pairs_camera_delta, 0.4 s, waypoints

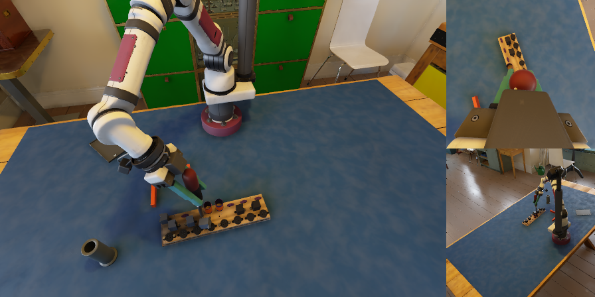R -57 106 488, 52 61 60, -17 76 -62, 30. Camera 614, -3 -64 -77

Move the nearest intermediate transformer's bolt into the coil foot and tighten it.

position x=+0 y=-5 z=-6 rotation rx=-0.2 ry=-0.1 rz=-0.1 grip=-30
